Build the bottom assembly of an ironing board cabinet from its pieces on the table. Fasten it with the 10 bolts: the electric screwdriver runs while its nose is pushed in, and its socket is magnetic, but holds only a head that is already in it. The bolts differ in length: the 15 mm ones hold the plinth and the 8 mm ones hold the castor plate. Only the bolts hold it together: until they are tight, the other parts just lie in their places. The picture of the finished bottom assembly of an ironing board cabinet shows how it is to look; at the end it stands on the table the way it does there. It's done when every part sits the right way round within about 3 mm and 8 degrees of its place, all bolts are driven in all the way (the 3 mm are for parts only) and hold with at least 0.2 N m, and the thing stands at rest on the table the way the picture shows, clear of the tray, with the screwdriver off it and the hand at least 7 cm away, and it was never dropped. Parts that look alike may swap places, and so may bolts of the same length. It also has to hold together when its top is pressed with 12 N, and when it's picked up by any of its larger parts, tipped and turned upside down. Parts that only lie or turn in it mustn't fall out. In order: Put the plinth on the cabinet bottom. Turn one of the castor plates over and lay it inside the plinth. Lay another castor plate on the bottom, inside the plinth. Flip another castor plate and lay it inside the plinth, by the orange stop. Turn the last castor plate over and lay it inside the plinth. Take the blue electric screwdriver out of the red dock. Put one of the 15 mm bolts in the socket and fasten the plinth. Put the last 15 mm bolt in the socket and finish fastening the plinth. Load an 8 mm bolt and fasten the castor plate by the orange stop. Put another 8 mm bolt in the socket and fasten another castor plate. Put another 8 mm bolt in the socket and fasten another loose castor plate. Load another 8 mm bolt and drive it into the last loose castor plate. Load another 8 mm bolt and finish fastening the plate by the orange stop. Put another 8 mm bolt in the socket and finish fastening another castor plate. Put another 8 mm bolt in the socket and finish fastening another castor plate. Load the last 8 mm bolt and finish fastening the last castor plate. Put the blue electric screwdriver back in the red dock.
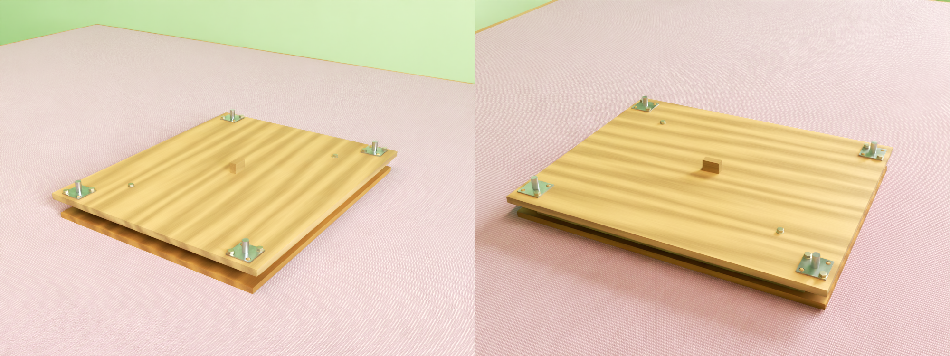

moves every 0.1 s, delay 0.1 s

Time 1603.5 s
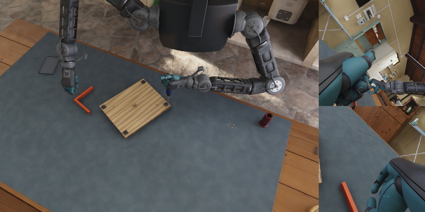C557 R387762444501600500490500400002t517534606i518560608m506543574r490540566e411641516 L497729447419491558558509581000t555400578i522467564m505470561r489472561e639746445

hold
hold
hold
hold
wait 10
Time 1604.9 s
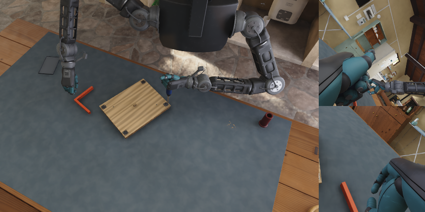C557 R387762444501600500490500400002t517534606i518560608m506543574r490540566e411641516 L497729447419491558558509581000t555400578i522467564m505470561r489472561e639746445

hold
hold
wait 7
L499501501
L499504502
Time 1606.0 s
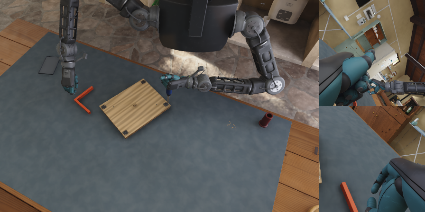C557 R387762444501600500490500400002t517534606i518560608m506543574r490540566e411641516 L497729447419491558558509581000t555400578i522467564m505470561r489472561e639746445

L499506502
L500506501
L501503500
hold
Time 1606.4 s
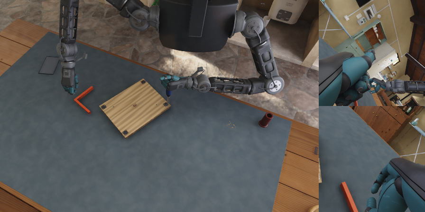C557 R387762444501600500490500400002t517534606i518560608m506543574r490540566e411641516 L497731447419491558558509581000t555400578i522467564m505470561r489472561e639746446

hold
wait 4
L500500500
L500501500
hold
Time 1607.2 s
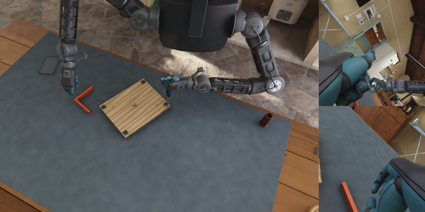C557 R387761444501600500490500400002t517534606i518560608m506543574r490540566e411641516 L497732447419491558558509581000t555400578i522467564m505470561r489472561e639746446

hold
L499500499
L499501499
L500501500
hold
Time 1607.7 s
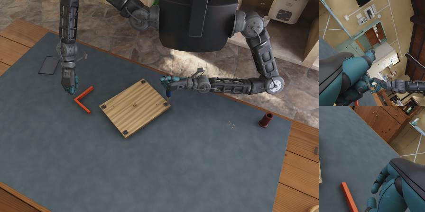C557 R387762444501600500490500400002t517534606i518560608m506543574r490540566e411641516 L497732447419491558558509581000t555400578i522467564m505470561r489472561e639746446

L500500500
hold
L500501500
L500501500
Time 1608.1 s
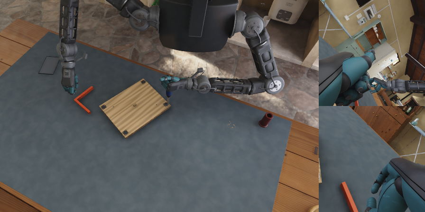C557 R387761444501600500490500400002t517534606i518560608m506543574r490540566e411641516 L497732447419491558558509581000t555400578i522467564m505470561r489472561e639746446

hold
hold
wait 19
L500502500
L500503501
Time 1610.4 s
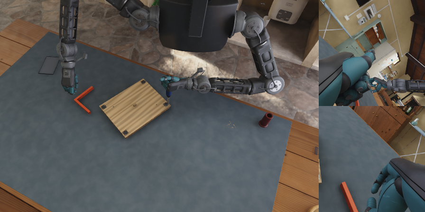C557 R387761444501600500490500400002t517534606i518560608m506543574r490540566e411641516 L497733447419492558558509581000t555400578i522467564m505470561r489472561e639746446

L500503501
L500504501
hold
L500503501
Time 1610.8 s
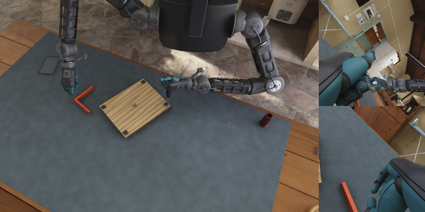C557 R387761444501600500490500400002t517534606i518560608m506543574r490540566e411641516 L497733447419492559558509581000t555400578i522467564m505470561r489472561e639746446

L500503501
L500502500
L500503500
L500503501
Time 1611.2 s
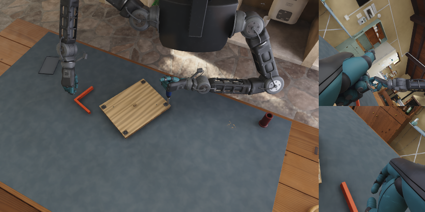C557 R387761444501600500490500400002t517534606i518560608m506543574r490540566e411641516 L497734448419492559558509581000t555400578i522467564m505470561r489472561e639747446

L501503502
L501504501
hold
L500503499
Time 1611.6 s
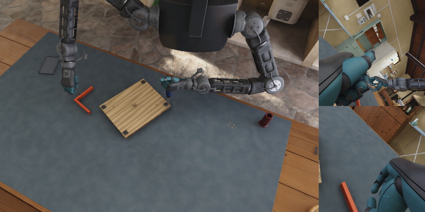C557 R387761444501600500490500400002t517534606i518560608m506543574r490540566e411641516 L497735448419492559558510581000t555400578i522467564m505470561r489471561e639747447

L500503499
L500504499
L500504499
hold
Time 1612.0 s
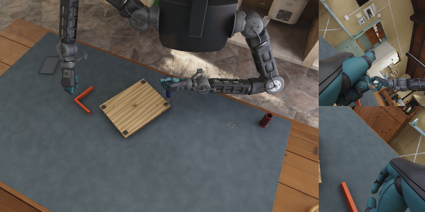C557 R387761444501600500490500400002t517534606i518560608m506543574r490540566e411641516 L497735448419492559558509581000t555400578i522467564m505470561r489472561e639747446

hold
L501504501
hold
hold
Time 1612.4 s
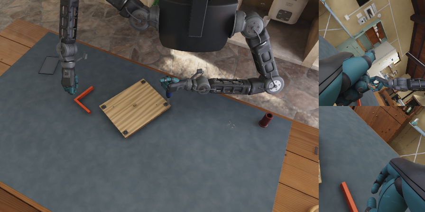C557 R387761444501600500490500400002t517534606i518560608m506543574r490540566e411641516 L497735448419492559558509581000t555400578i523467564m505470561r489472561e639747446

hold
hold
L500504500
hold
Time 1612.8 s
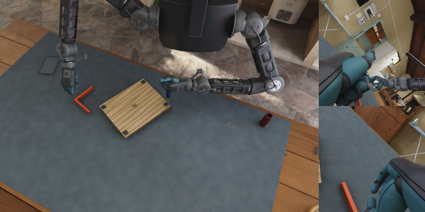C557 R387761444501600500490500400002t517534606i518560608m506543574r490540566e411641516 L497735448419493559558509581000t555400578i523467564m505470561r489472561e639747446

hold
L501504500
hold
hold
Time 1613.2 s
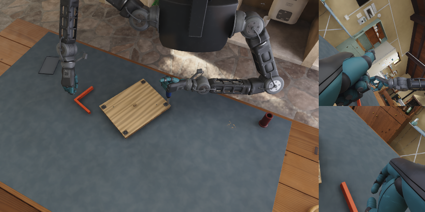C557 R387761444501600500490500400002t517534606i518560608m506543574r490540566e411641516 L497736448419493559558509581000t555400578i523467564m505470561r489472561e639747446

hold
hold
L501504500
hold
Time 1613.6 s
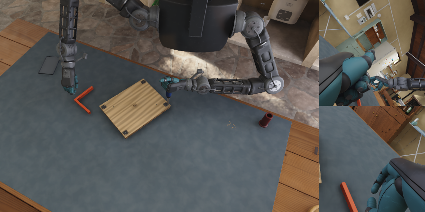C557 R387761444501600500490500400002t517534606i518560608m506543574r490540566e411641516 L497736448419493559558509581000t555400578i523467564m505470561r489472561e639747446

L500504500
hold
L500505500
L501504500
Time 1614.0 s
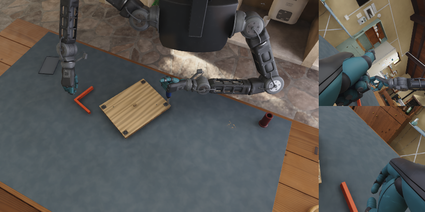C557 R387761444501600500490500400002t517534606i518560608m506543574r490540566e411641516 L497736448419493559558509581000t555400578i523467564m505470561r489472561e639747447

hold
hold
hold
hold
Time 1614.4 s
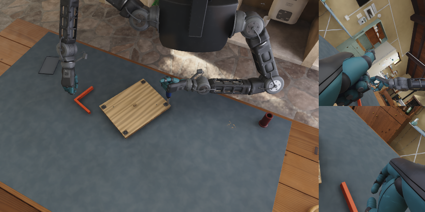C557 R387761444501600500490500400002t517534606i518560608m506543574r490540566e411641516 L497736448419493558558509581000t555400578i523467564m505470562r489471562e639747447

hold
L500505500
hold
L501504500
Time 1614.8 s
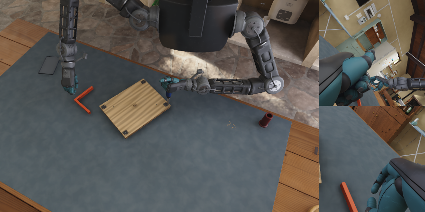C557 R387761444501600500490500400002t517534606i518560608m506543574r490540566e411641516 L497736448419493559558510581000t555400578i523467564m505470561r489472561e639747447

L501504500
hold
hold
hold
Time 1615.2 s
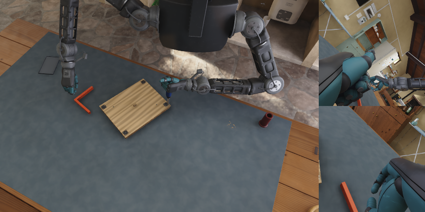C557 R387761444501600500490500400002t517534606i518560608m506543574r490540566e411641516 L497736448419493559558510581000t555400578i523467564m505470561r489472561e639747446

Le500498496
hold
hold
hold
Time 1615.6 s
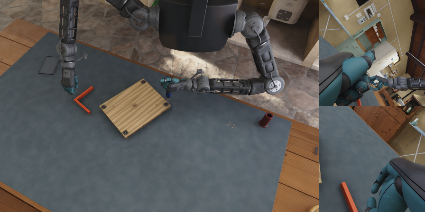C557 R387761444501600500490500400002t517534606i518560608m506543574r490540566e411641516 L497736448419493559558510581000t555400578i523467564m505470561r489472561e639746445

hold
hold
hold
hold
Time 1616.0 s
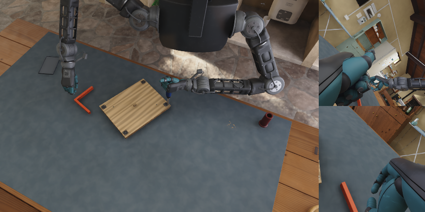C557 R387761444501600500490500400002t517534606i518560608m506543574r490540566e411641516 L497736448419493559558510581000t555400578i523467564m505470561r489472561e639746445

hold
hold
hold
hold
